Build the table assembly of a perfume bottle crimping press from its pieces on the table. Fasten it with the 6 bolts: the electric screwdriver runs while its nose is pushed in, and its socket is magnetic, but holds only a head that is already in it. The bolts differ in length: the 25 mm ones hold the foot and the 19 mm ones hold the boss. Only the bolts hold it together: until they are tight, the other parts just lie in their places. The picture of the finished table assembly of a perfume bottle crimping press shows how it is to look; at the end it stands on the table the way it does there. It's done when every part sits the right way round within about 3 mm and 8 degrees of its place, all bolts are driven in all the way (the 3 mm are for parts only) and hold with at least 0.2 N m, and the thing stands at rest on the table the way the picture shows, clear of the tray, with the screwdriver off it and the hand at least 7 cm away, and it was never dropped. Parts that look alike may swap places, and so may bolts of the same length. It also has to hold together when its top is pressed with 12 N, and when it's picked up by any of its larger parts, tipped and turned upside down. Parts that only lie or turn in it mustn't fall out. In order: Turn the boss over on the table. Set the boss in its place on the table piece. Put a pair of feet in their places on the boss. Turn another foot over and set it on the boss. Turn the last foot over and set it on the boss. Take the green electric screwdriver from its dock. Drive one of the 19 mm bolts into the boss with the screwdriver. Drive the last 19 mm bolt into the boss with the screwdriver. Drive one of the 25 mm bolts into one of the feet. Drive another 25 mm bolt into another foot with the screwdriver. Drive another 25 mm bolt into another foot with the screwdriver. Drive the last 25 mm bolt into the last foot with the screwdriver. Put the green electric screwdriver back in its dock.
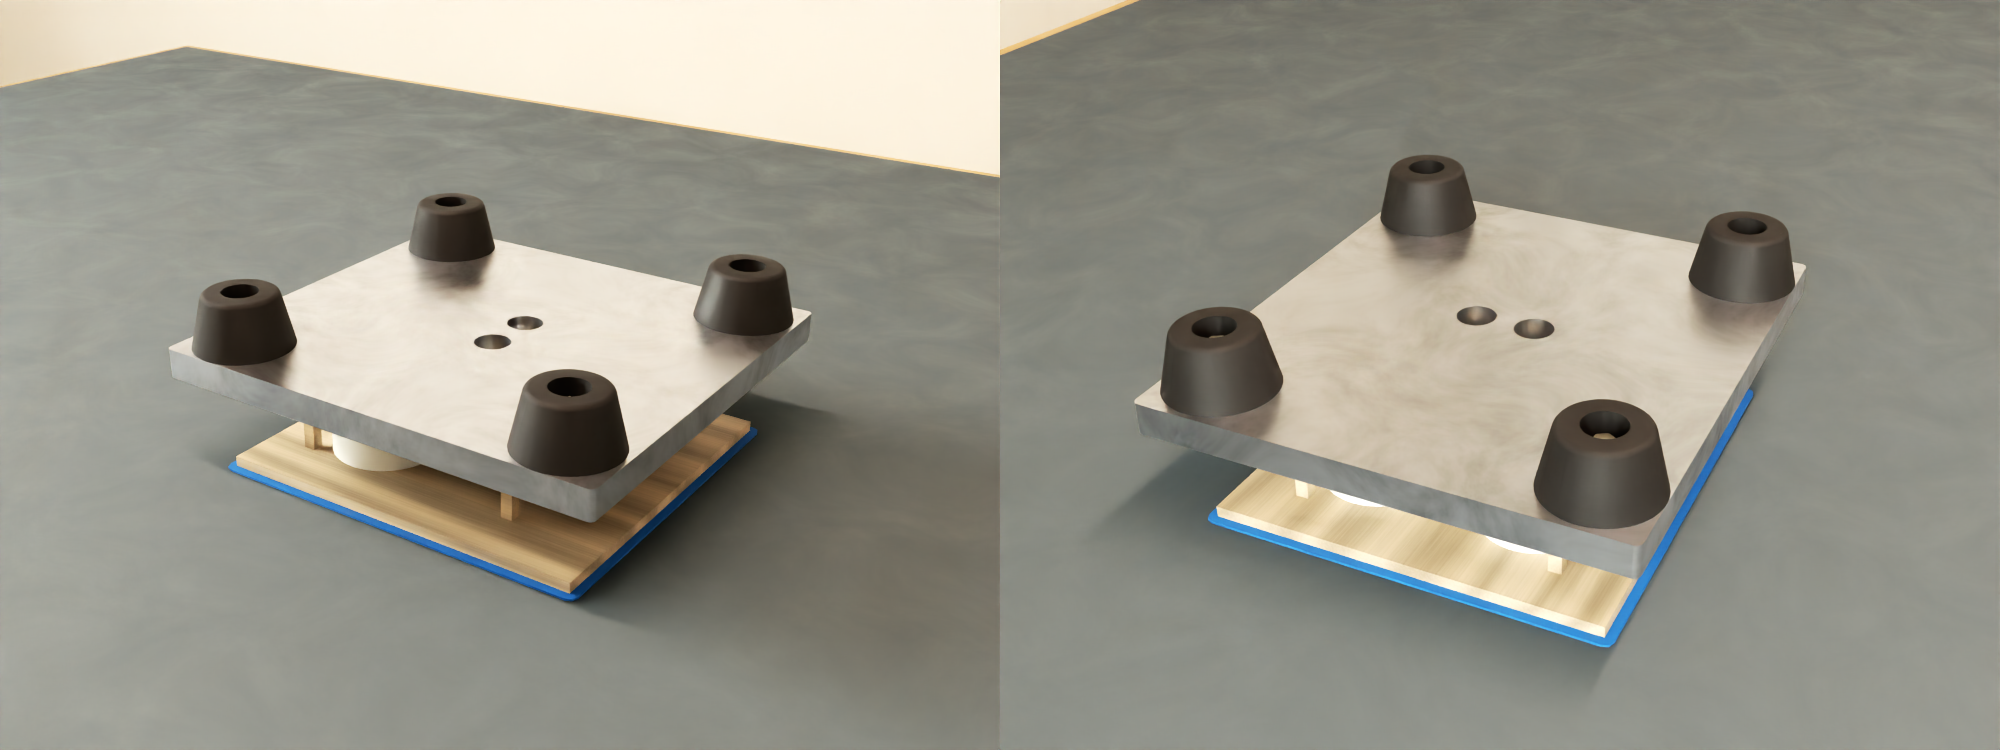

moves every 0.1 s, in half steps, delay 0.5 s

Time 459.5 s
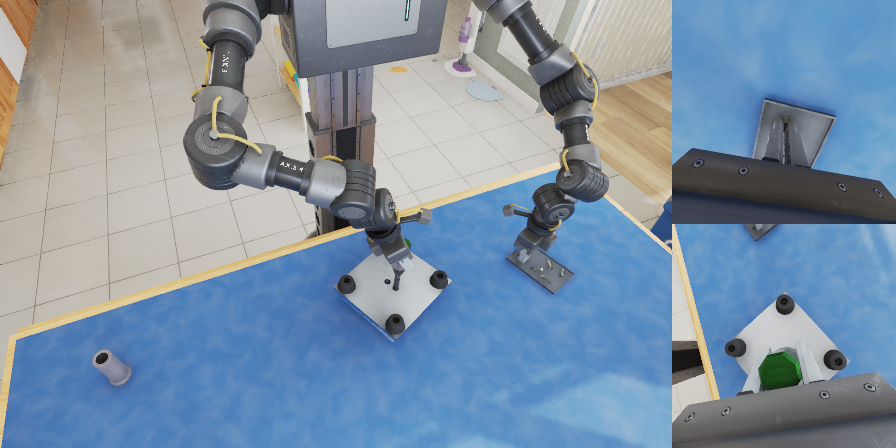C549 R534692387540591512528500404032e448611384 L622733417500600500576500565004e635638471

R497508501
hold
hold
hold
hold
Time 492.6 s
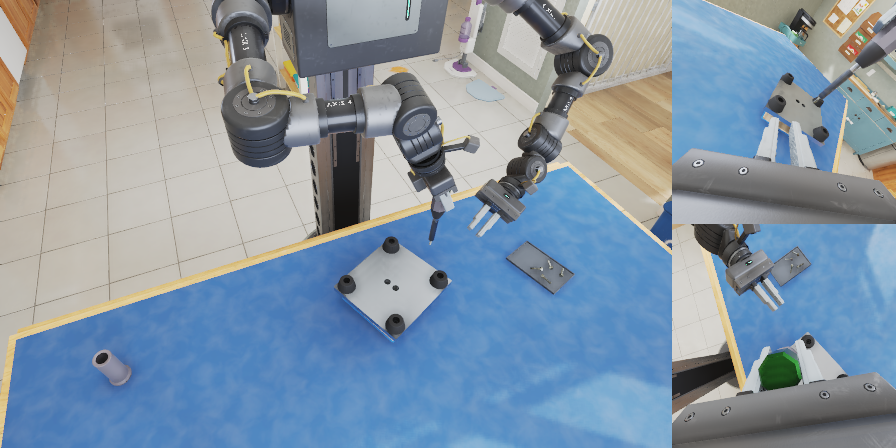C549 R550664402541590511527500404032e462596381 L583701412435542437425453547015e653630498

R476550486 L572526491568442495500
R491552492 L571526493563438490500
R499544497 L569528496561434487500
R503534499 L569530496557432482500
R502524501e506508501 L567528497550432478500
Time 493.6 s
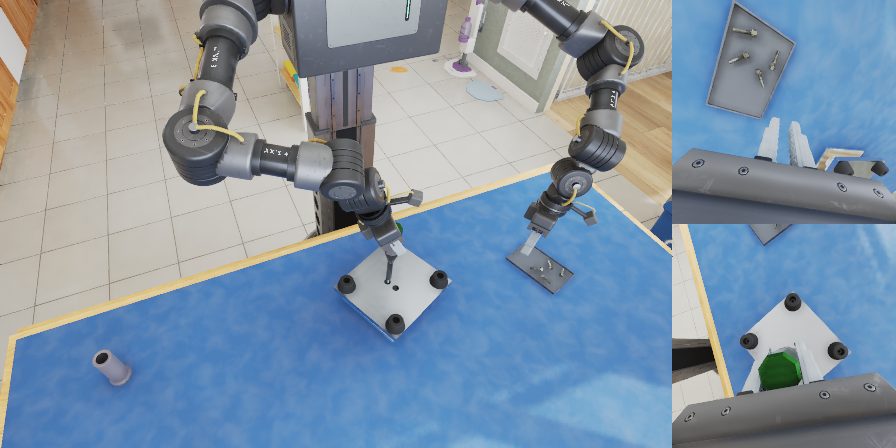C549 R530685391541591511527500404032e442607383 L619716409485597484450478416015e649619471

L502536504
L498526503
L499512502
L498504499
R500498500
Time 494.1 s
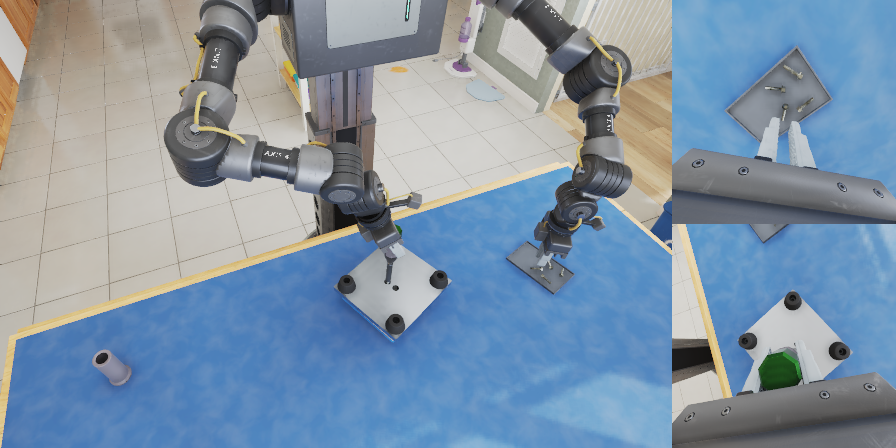C549 R530685391541591511527500404032e442607383 L628726408500600500478500403015e638624459

hold
hold
hold
hold
hold
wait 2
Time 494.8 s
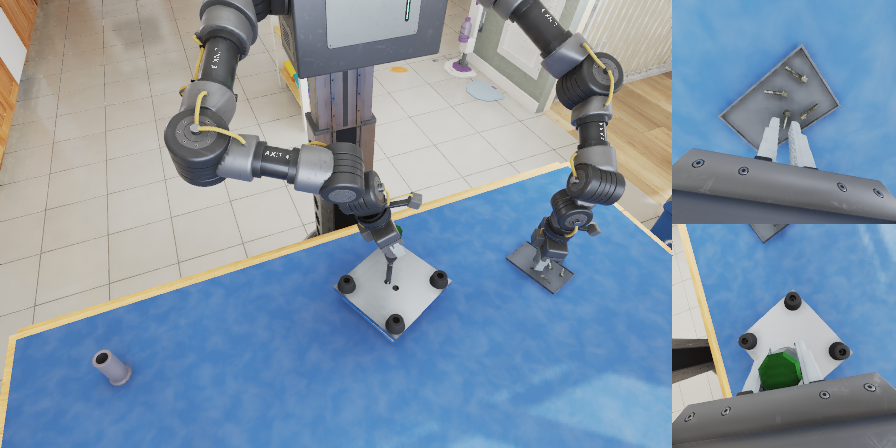C549 R530685391541591511527500404032e442607383 L628729409500600500478500403015e636626458

hold
hold
hold
hold
hold
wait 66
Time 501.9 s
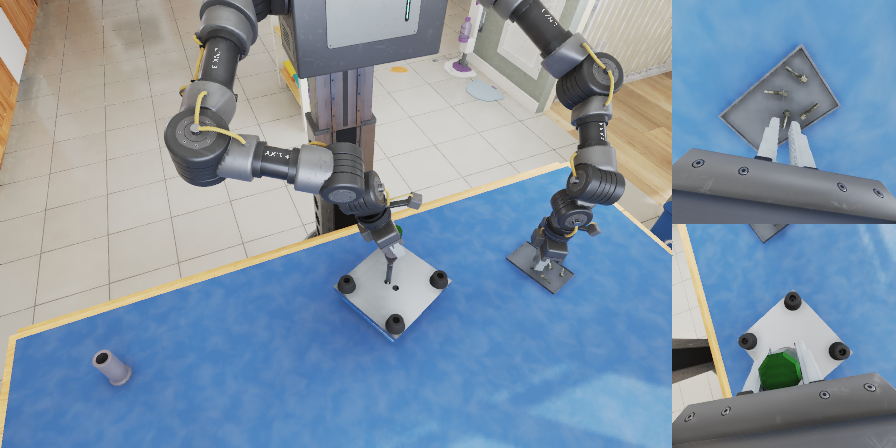C549 R530685391541591511527500404032e442607383 L628729409500600500478500403015e636626458

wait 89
R499498502 L498502499
L498506499500498500503
R496500502 L497510501500496500500
R497502501 L497514501
R497502501 L497516501500498500495
R499502502 L500514500500498500500
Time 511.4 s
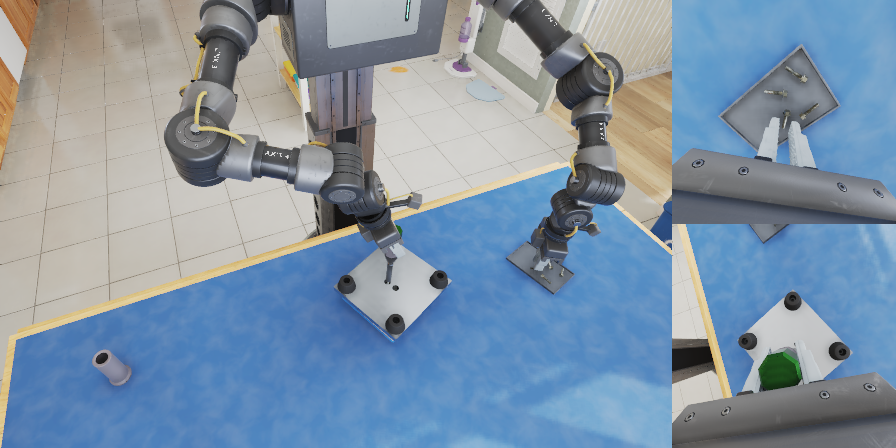C549 R530685391541591511527500404032e442608383 L628729409500600500478500403015e636626458

R499504502 L500508500
R499504502 L500504500
R498504499
L499500502
R498502499
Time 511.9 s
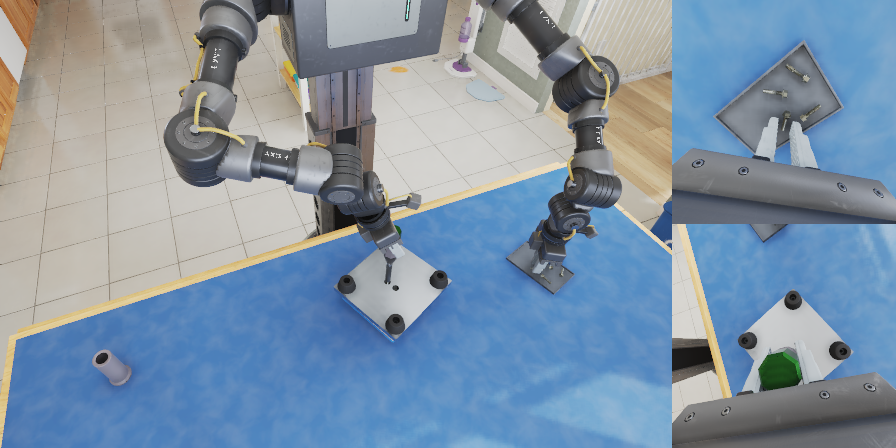C549 R529686391541591511527500404032e441608384 L627733409500600501480501402013e634628458

hold
hold
hold
hold
hold
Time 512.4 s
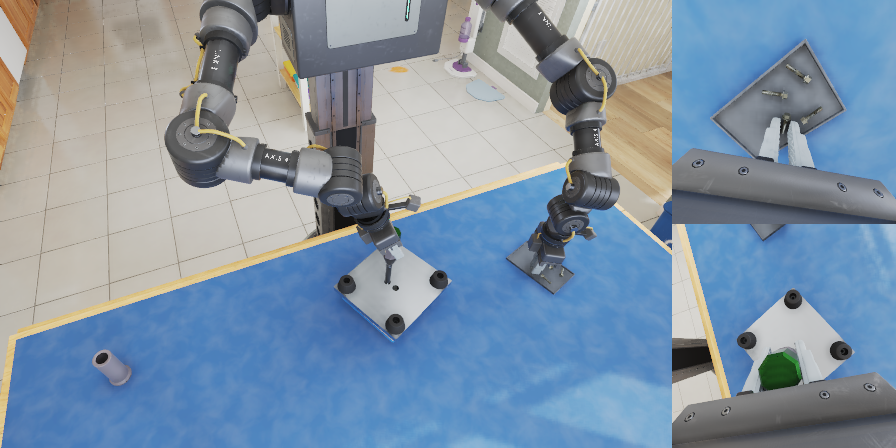C549 R529687391541590511527500404032e441609384 L627733409500600501480500402013e633628458

hold
hold
hold
R499498502499500502500
hold
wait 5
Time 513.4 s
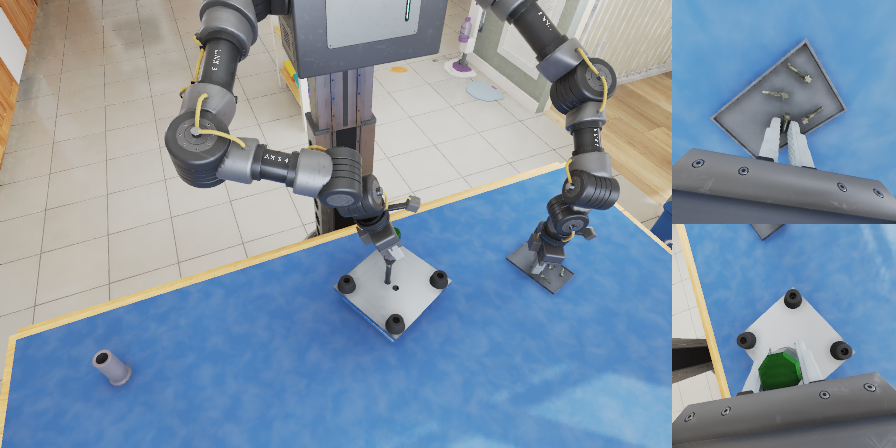C549 R529688391541591511527499404032e441609384 L627733409500600500480500402013e633628458

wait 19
L500500500500500500495
hold
R500502500
R499506502
R499508502
R499508502
R497508501
R497508501 L502498501
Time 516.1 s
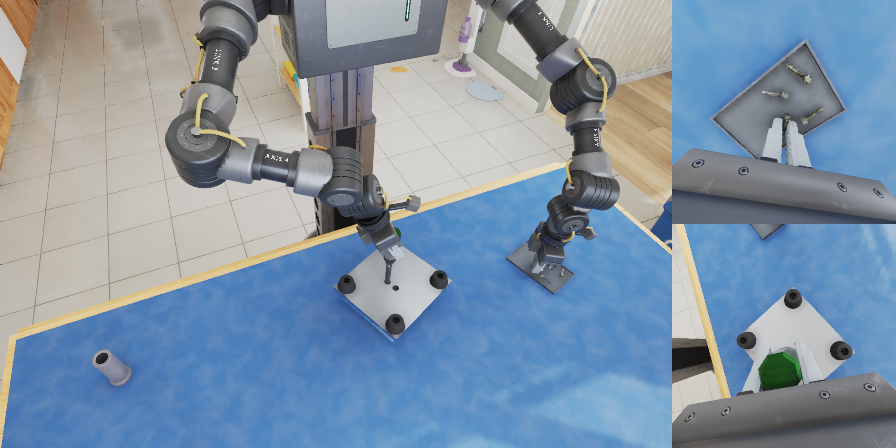C549 R529688391541591511527500404032e442609384 L627734409500600501480501402005e633628457

L503498499
R498508499 L505498499
R500508500 L506500497
R499508502 L506500497
R498506503 L505500499500500500504
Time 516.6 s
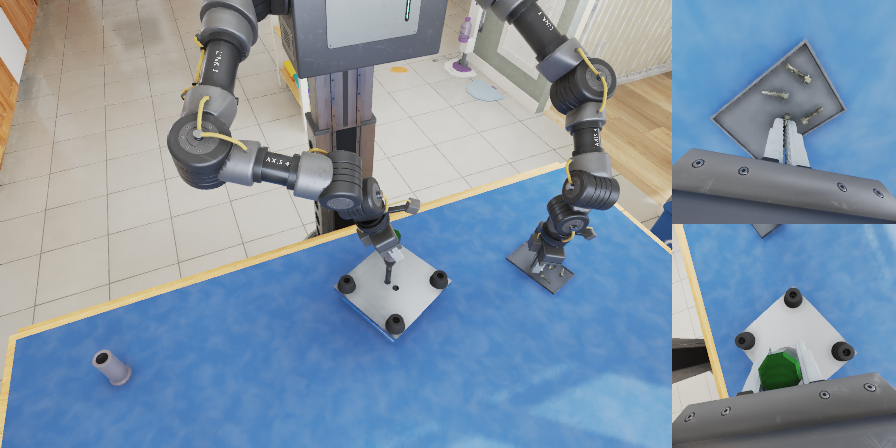C549 R529690391541590511527499404032e441610384 L628733409500600500480500402005e633628457

R496506502 L503500499500500500504
L502500501500500500503
R496508500
R497508498 L500500500
R498508499
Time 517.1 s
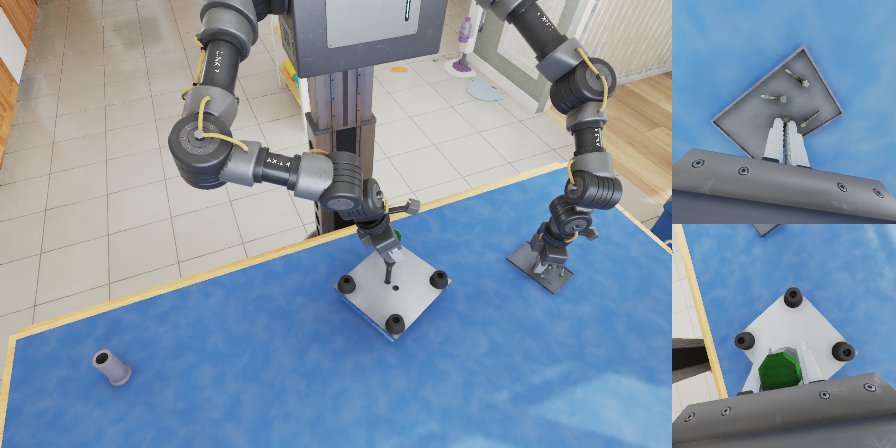C549 R529690391541591511527499404032e442611384 L629733408500600500480500402006e633628457

hold
R500508500 L498500499500500500503
R497508501 L498500499500500500503
R497508501 L500500500500500500503
R497508501 L500500500500500500495
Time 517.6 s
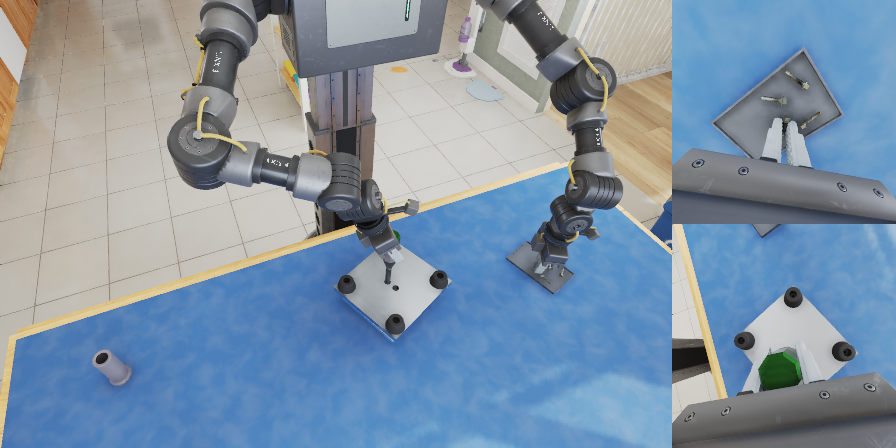C549 R529691391542590511527499404032e441611385 L629733408500600500480500402008e633628457

R498508499
hold
R498508499
hold
hold
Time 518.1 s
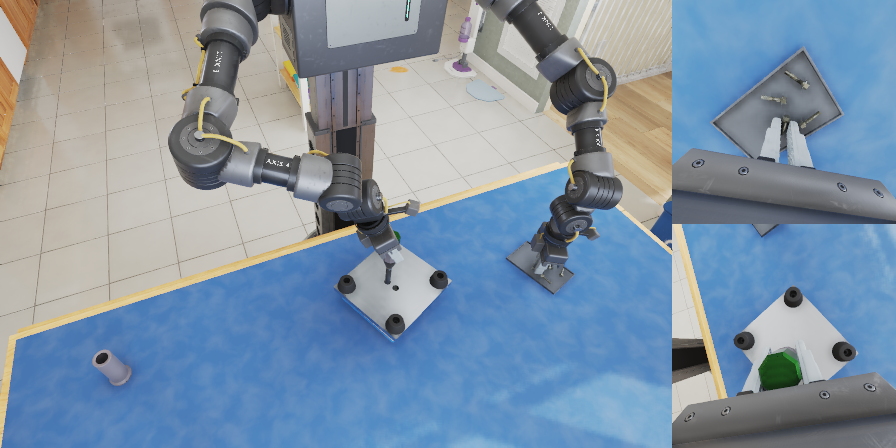C549 R529691391541590511527499404032e442611385 L629733408500600500480500402011e633628457

hold
hold
hold
R497508501
hold
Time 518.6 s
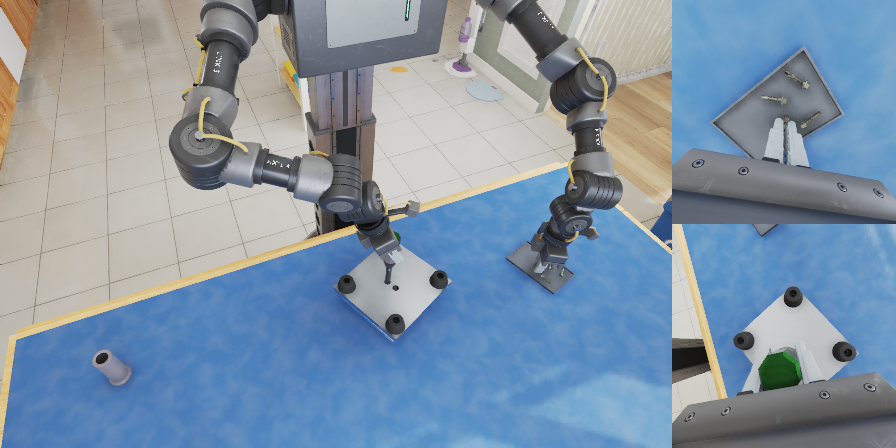C549 R529691391541590511527500404032e442611385 L629733408500600500480500402004e633628457

R497510501
hold
hold
R500508500
hold
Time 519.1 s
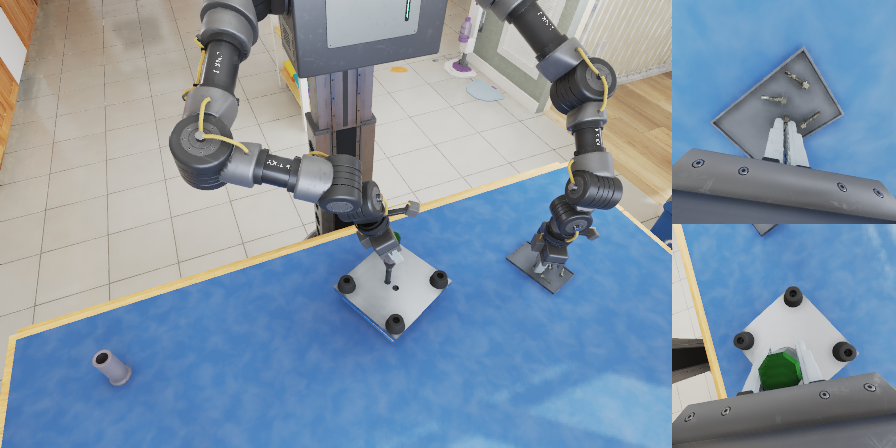C549 R529691391541590511527499404032e442612385 L629733408500600500480500402004e633628457

hold
hold
R497506498
hold
hold
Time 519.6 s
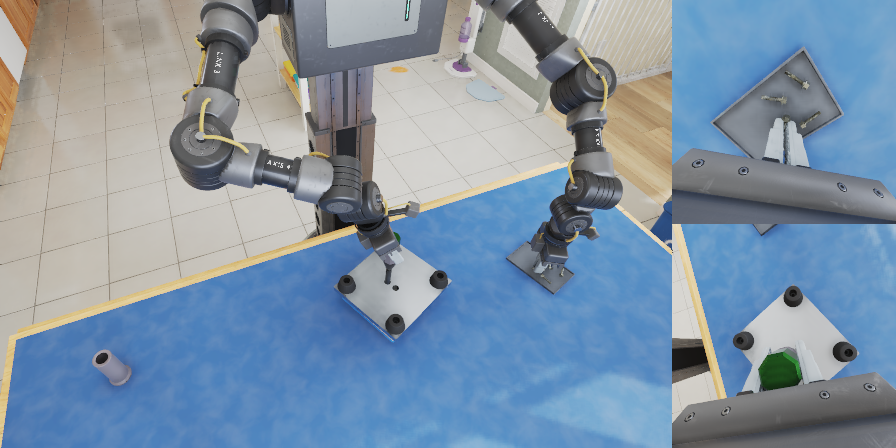C549 R529692391541591511527499404032e442612385 L629733408500600500480500402004e633628457

hold
hold
hold
hold
hold
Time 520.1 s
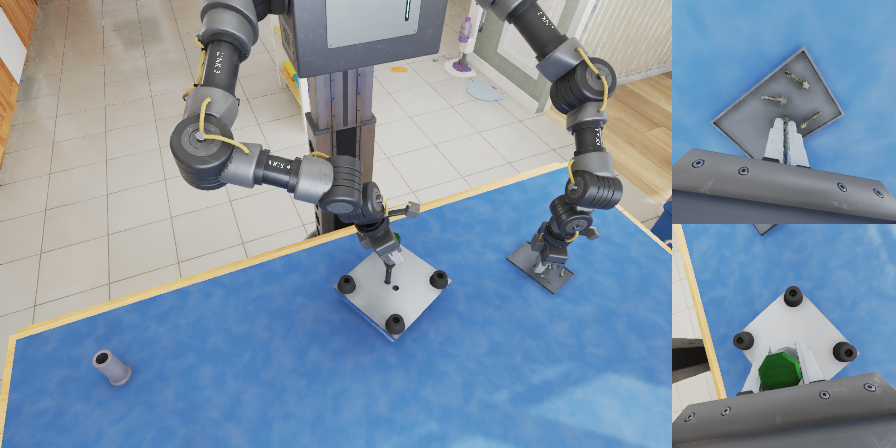C549 R529692391541590511527500404032e442612385 L629733408500600500480500402004e633628457

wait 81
R497506501 L500496500
R497502501 L500488500
R497494501 L500474500
R499484502 L497460501497504501500
R499468502 L488450500493514505500
R499446502 L474448501487526511500e547468534
R501432503 L456456500477540516500
R504426505 L440468500466554522500
R520426509 L428472500457564522500
R535430516e533456487 L423472502450570522500
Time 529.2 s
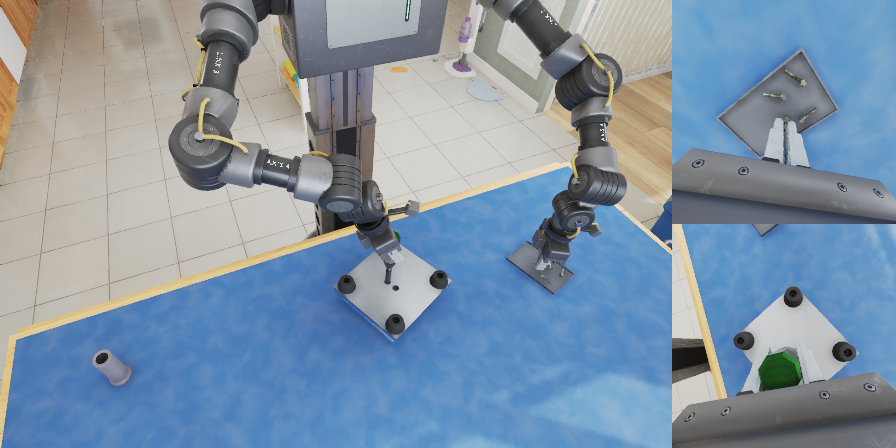C549 R529690391541591511527499404032e442610384 L629727408499600499478499402004e639624460

R554436527 L419472500443570518500
R566440534 L419472500441566514500
R578442541 L419470500437562510500
R583442544 L418468499430560506500
R587444546e594460509 L418468499426556501500
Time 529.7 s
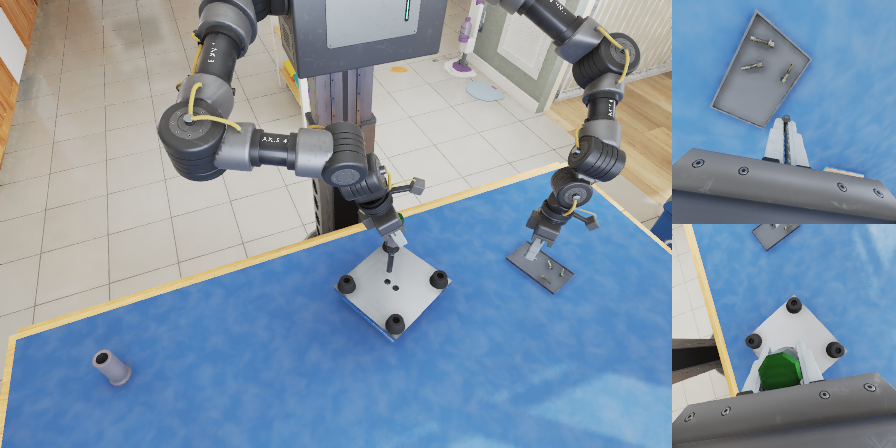C549 R532673393541591511527499404032e445600381 L615718408479595478442470424004e651620475

R587446546 L420468498422552499500
R578452541 L422466499420544495500
R565462535 L421464501416540493500
R545470526 L421462501415532490500
R527480518 L423464502415526488500e466554506
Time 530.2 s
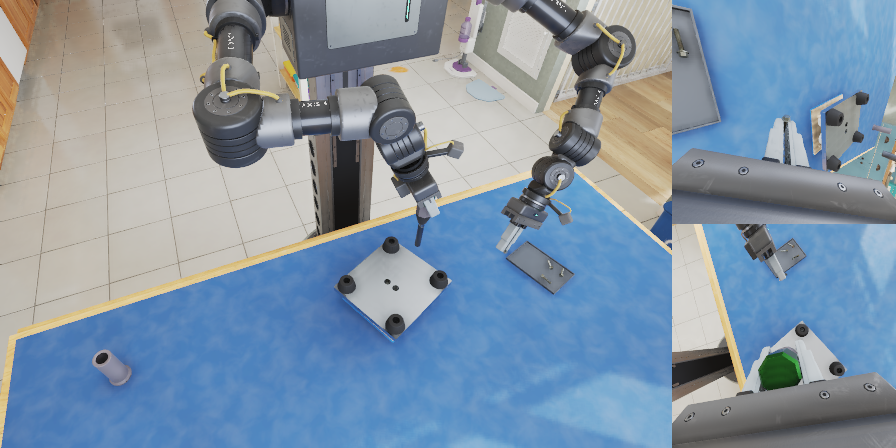C549 R550658402541591511527500404032e466591381 L594710408451572452421440491004e654625489

R511492509 L432470505421520489500
R502502504 L443472506430514489500
R499512502 L460480505447508492500
R499520502 L475486504465504493500
R499524502 L487492502481502496500
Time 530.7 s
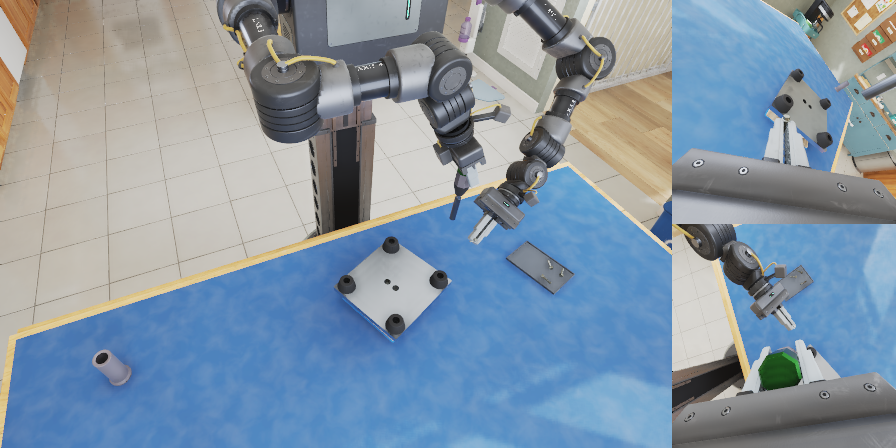C549 R567649410540591511527500404032e482585384 L575701408432534435427462556004e648635494

R498524499
R498520499e497508501 L497500501
R498512499 L497500501499500502500
R497506501
hold
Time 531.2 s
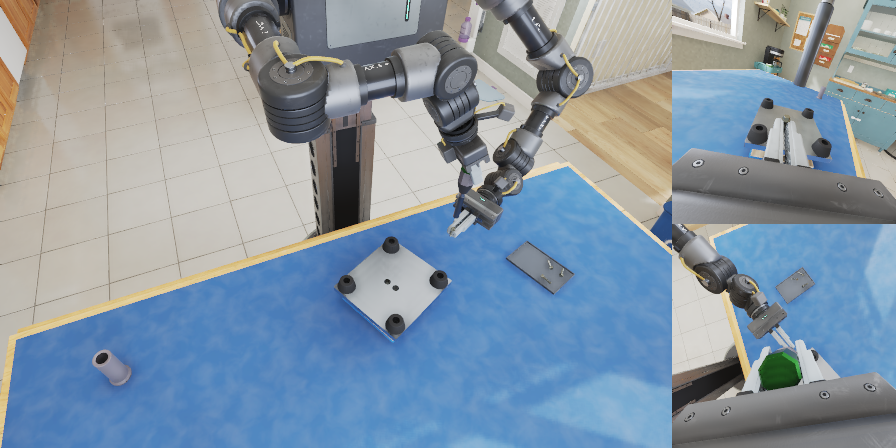C549 R568651411541591511527500404032e483588384 L564695410427507432431499573004e641643494

hold
hold
hold
L500500500
hold
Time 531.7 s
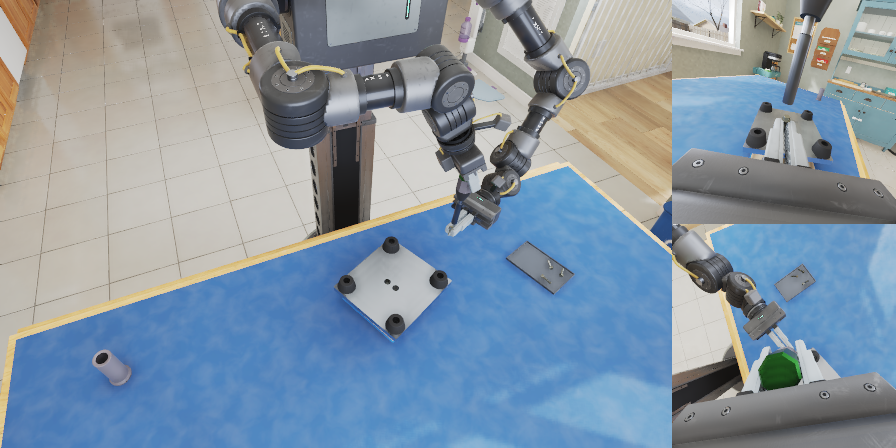C549 R568656411541591511527500404032e482589385 L564695410427506432432500573004e640643494

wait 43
R499502502
R497508501
R497512501
R497514501
R499510502 L500498500
R499508502
R499506502
R499506502
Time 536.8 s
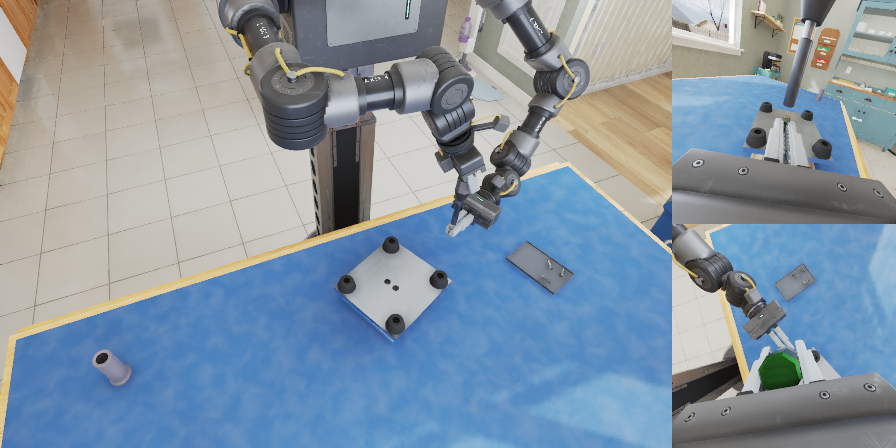C549 R568657411541591511527500404032e482591385 L564695410427506432432500573004e640643494

R499506502
R497510501
R497512501
R498512499
R498510499
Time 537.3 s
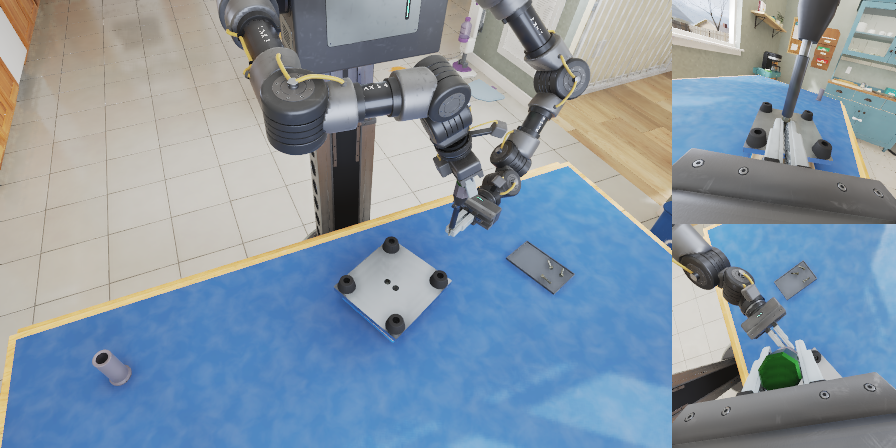C549 R567660411541591511527500404032e482592385 L564695410427506432432500573004e640643494

hold
hold
hold
hold
hold
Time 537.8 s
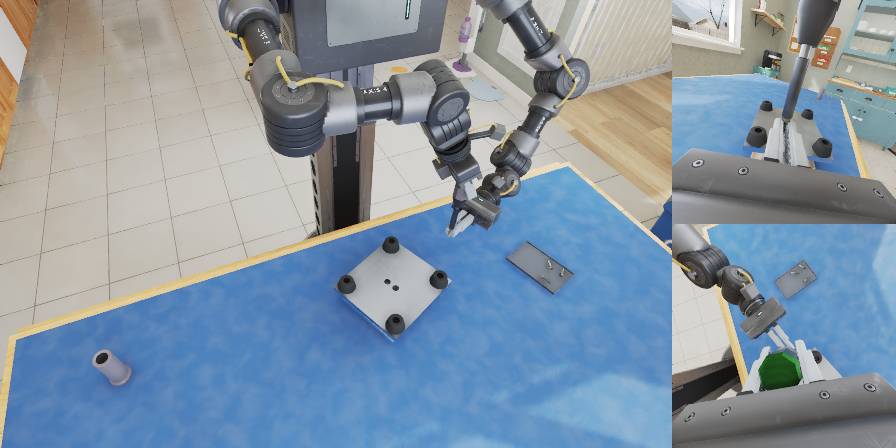C549 R567661411541591511527500404032e482594385 L564696410427507432432500573005e640643494

R500500500
R499498502
R499498502
hold
hold
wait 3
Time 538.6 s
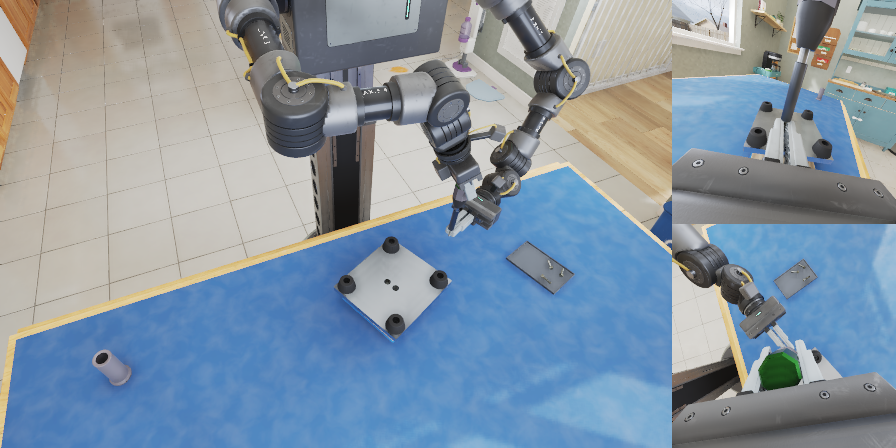C549 R567661411541591511527499404032e482593385 L564695410427506432432500573004e640643494

hold
hold
hold
hold
hold
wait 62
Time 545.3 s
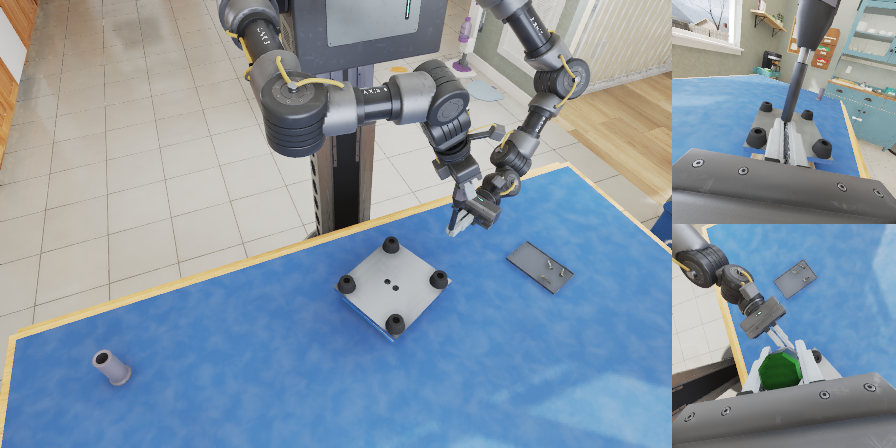C549 R567661411541591511527500404032e481594385 L564695410427506432432500573004e640643494

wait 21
L499498502500500500513
hold
hold
hold
hold
R501498498 L502498504
L507496511
R499494497 L522498518502500497500
R498490499 L539504520507500492500
R490490485 L561510515516500484500
R477494468 L579518507526502476500
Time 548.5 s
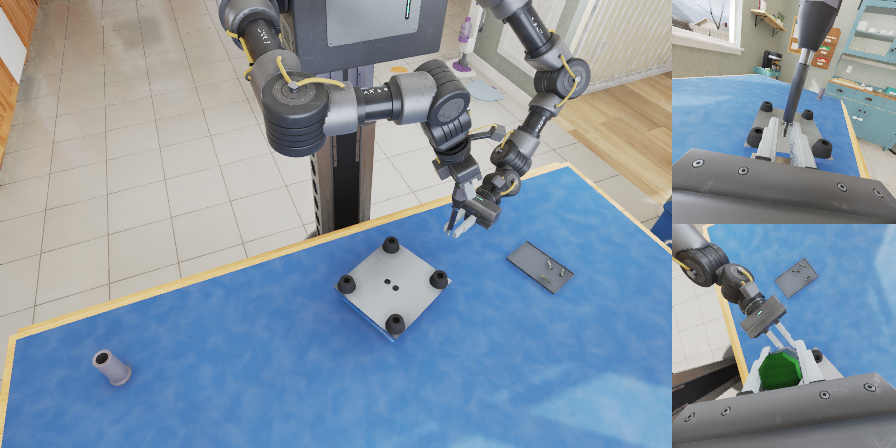C549 R567661411540591512527500404032e482593385 L564695410427506432431500573016e641643494

R461498443 L593526496534502464500
R449504424 L600534486541500457500
R440508412 L609540484544500452500
R434510406 L617544485547500451500
R433510408e432490486 L618544488547502451500
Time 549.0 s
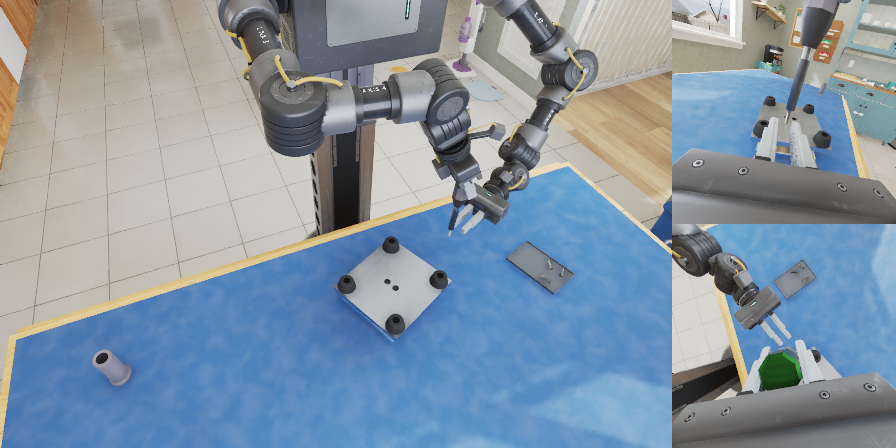C549 R566660409541591511527499404032e479593384 L574696413428517432431500573017e649634496

R432512410 L620540489547502451500
R432510410 L620536489548500449500
R431508412 L619536490548500449500
R440514419 L615536493547500451500
R451522430 L608534493546502453500
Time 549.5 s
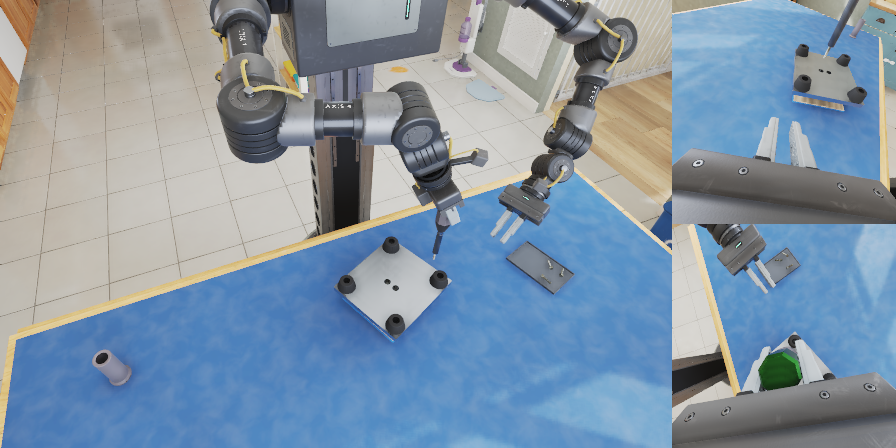C549 R552662389541591511527500404032e462592380 L601706410444564448432500573017e658616488

R468532451 L592536493539500460500
R480540467 L574542492531500467500
R490542485 L549546496520500477500
R498536496 L523546500511502488500
R499524502 L508540502
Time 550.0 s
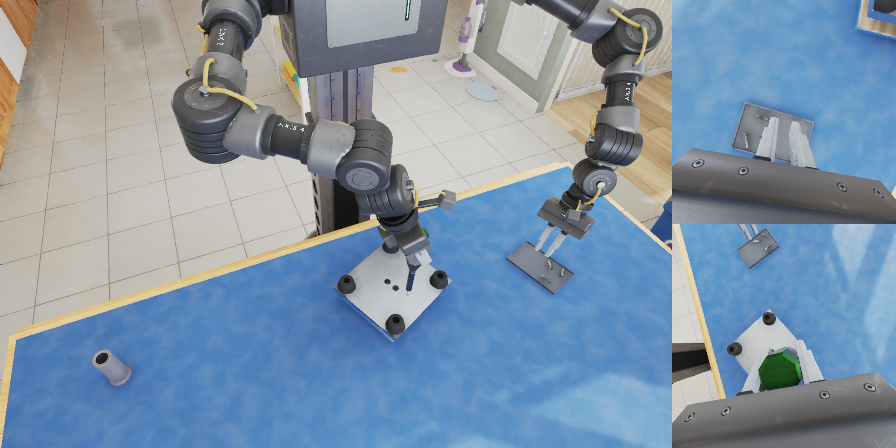C549 R535666368541591511527500404032e450592379 L631715407479596480432500574017e651608465

R499512502 L502530501501500498500
R499502502 L500516500
hold
R500498500500498500500 L498502499
R500498500
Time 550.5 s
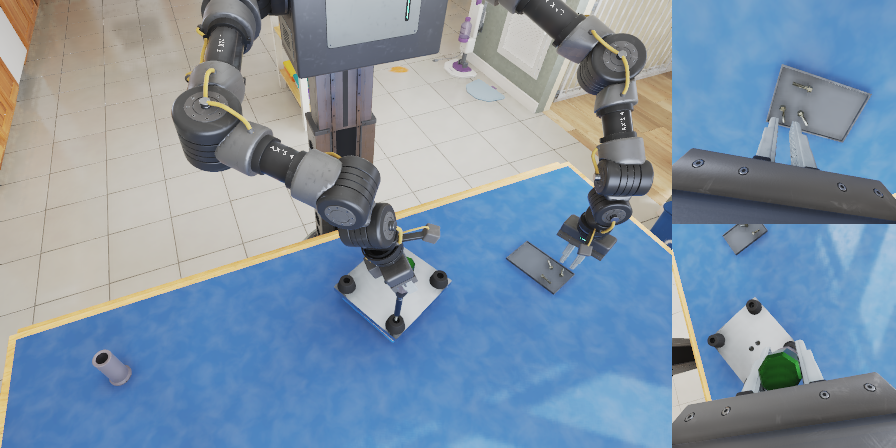C549 R531676362541591511527500404032e450597380 L645726406499600500433500574017e636615451

hold
hold
hold
hold
hold
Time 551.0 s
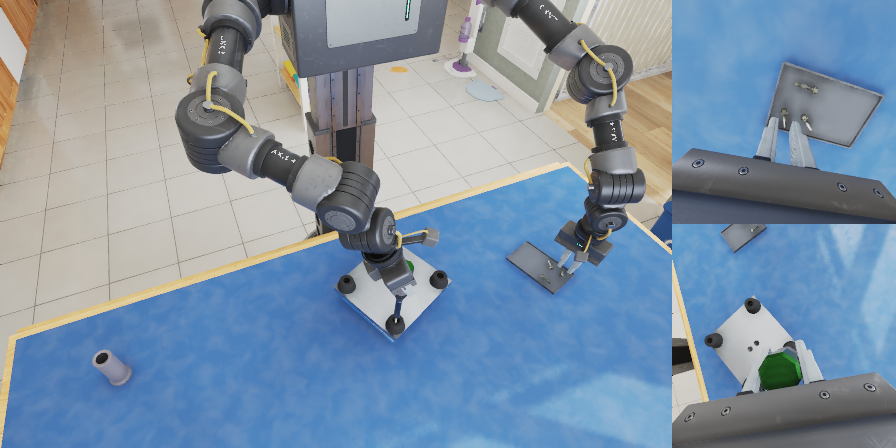C549 R531677362541591511528500404032e450597380 L645729405500600500433500574017e634617450

hold
hold
hold
hold
hold
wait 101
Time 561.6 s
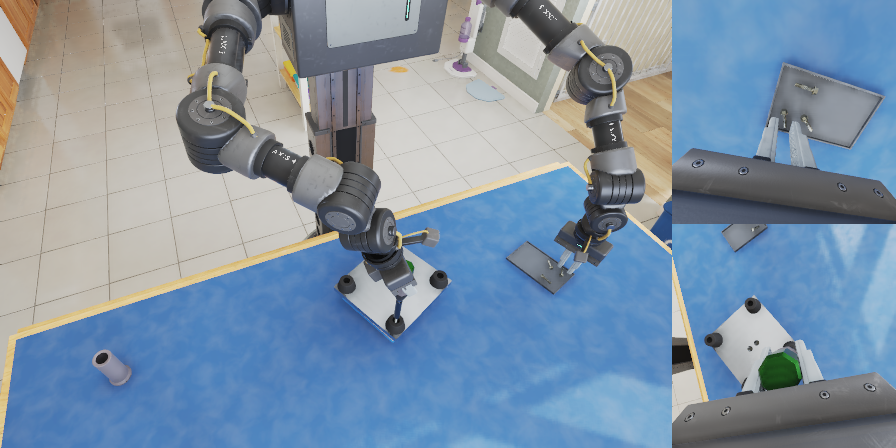C549 R531677362541591511528500404032e450597380 L645729405500600500433500574017e634617450

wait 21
L499500502500498500500
R499498502 L499500502500492500500
R501498503 L499502502501486498503
R501500503 L501504503501476498500
L499508502500470500496
R500504500 L499512502500468500500
R500504500 L501514503500472500500
R500504500 L500512500500482500500
R500504500 L500510500
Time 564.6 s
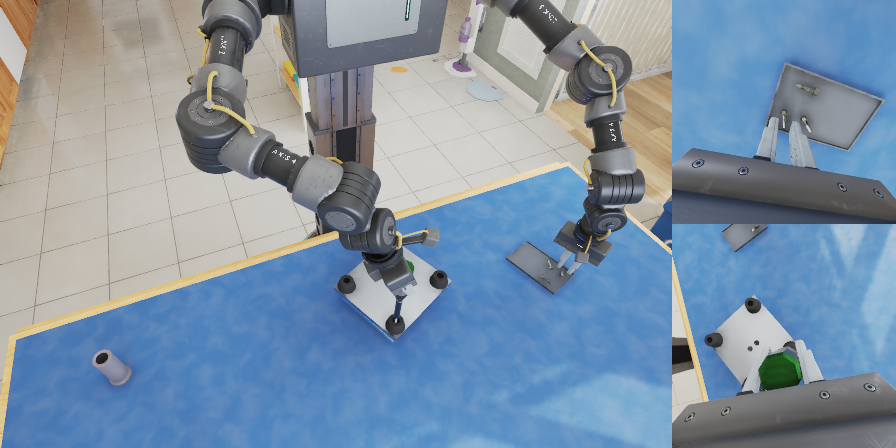C549 R531677362541591511528500404032e450597380 L645729406500600500428500569020e633618450

R500504500 L499508502498498499500
R500504500 L499506502
hold
hold
hold
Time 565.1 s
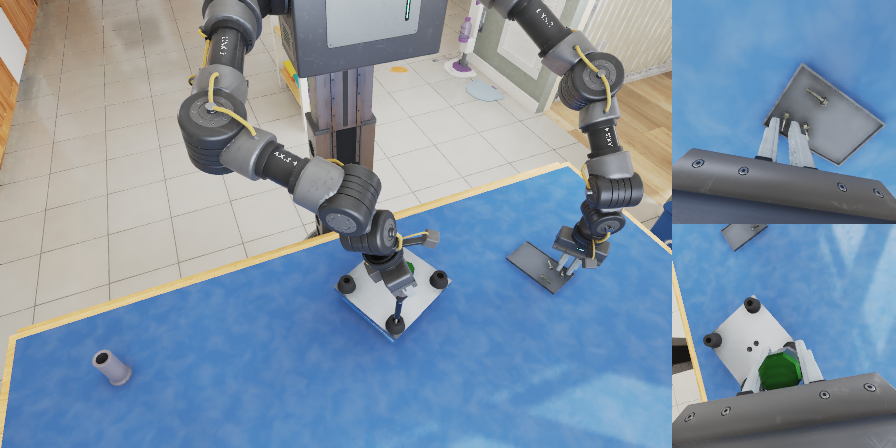C549 R532679362540591511528500404032e451598381 L645732406500600501414500551015e630622450

hold
hold
hold
hold
hold
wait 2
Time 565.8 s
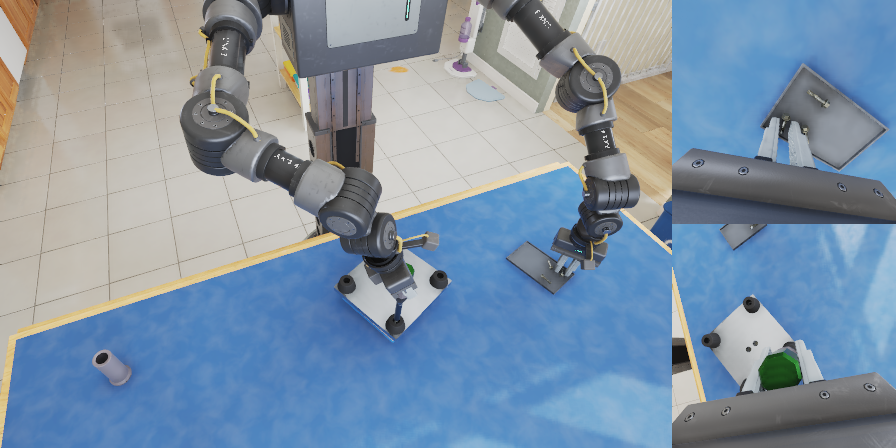C549 R532680362540591511528500404032e451599381 L645733406500600500414501551015e630622451

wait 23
L500500500500500500492
R499500502
R500504500
R498506499 L501498503500500500497
R498508499
R497508501
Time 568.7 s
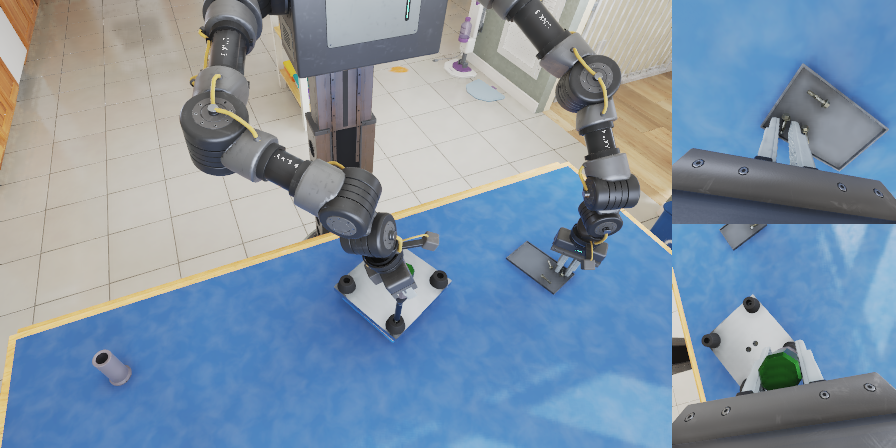C549 R532680362540591511528500404032e451599381 L645733406500600500414501551015e630622450

R498508499 L498500499500500500508
R498506499 L498498499
R500506500 L498496499
R500506500 L498496499
R498508499 L495496497
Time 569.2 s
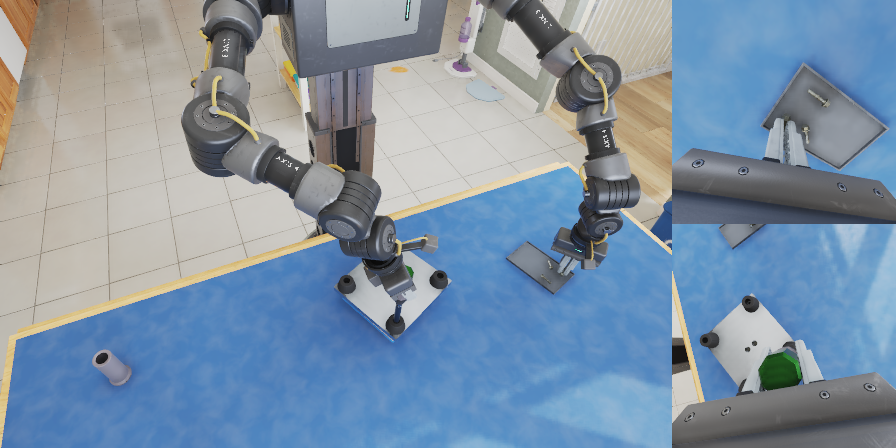C549 R531682362541591512528500404032e451600381 L645733406500600500414500551004e631622451

R498510499 L495498497
R500508500 L495500497500500500514
R500508500 L497500498500500500504
R496508502
L503500499
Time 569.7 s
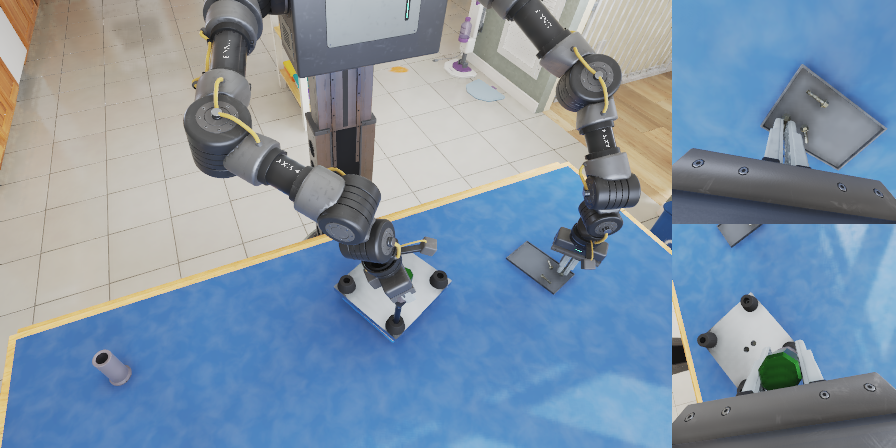C549 R531683361541591511528500404032e452601381 L644732406500600500414501551004e631622450

R495508501
R496508500 L500502500
R498508496 L500504500
R499508497 L500504500
R501508498 L500504500
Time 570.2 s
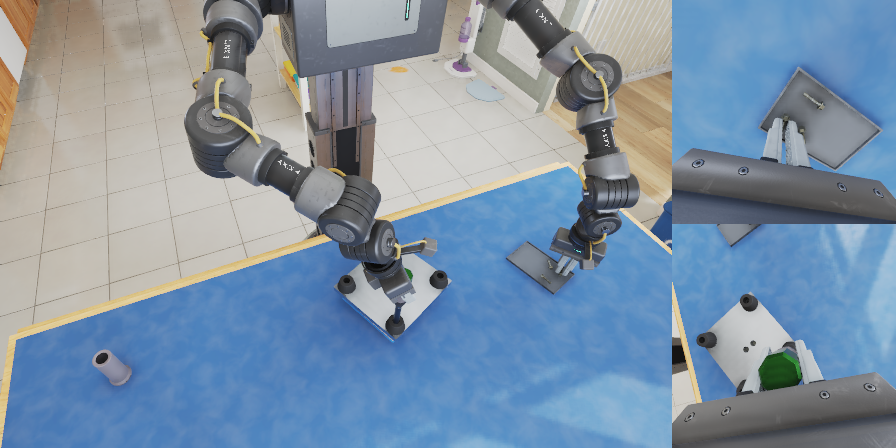C549 R531683361541591511528499404032e451601381 L644732405500600500414501551007e631622450

R500508500 L499504497
R497508501 L498502496
L497500494
R497508501 L499500495
L499500495
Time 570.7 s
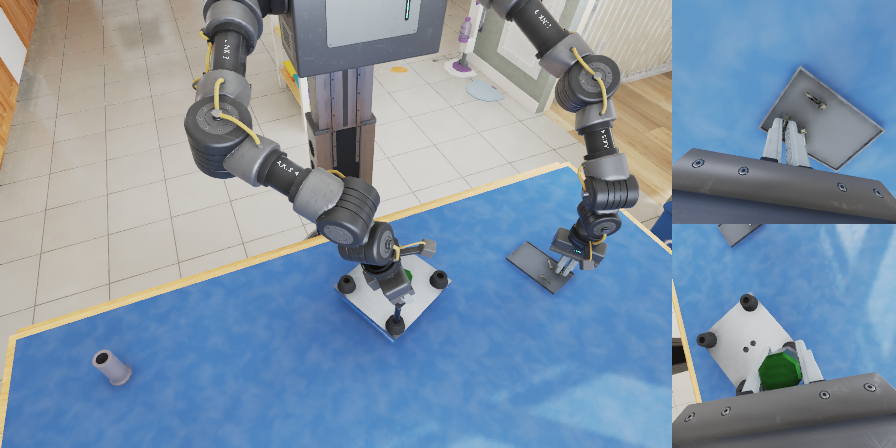C549 R531684361541591512528500404032e452601381 L644733405500600500414501551007e630622450

R499510502 L499500495
hold
hold
L500500500500500500503
L500500500500500500503
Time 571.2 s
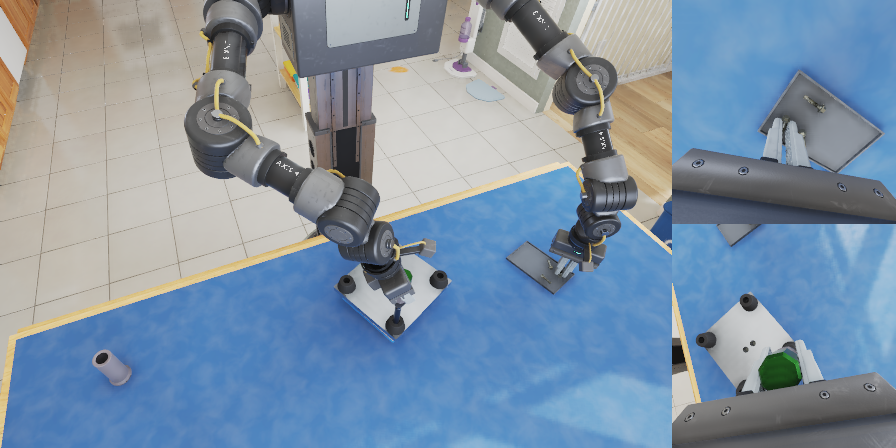C549 R531684361541591511528500404032e452601381 L643733404500600500414501551007e628623449

R498508499 L500500500500500500503
L500500500500500500503
L501500498500500500496
hold
hold
